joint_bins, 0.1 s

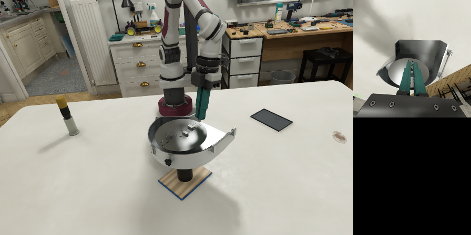R joints -19 21 94 -33 72 56, 409 93 226, 13 -17 -98, 78 63 -1, 6. Camera 993 50 613, -83 -4 -56, 1 100 -9

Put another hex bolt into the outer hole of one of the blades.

129 129 129 129 126 129 0
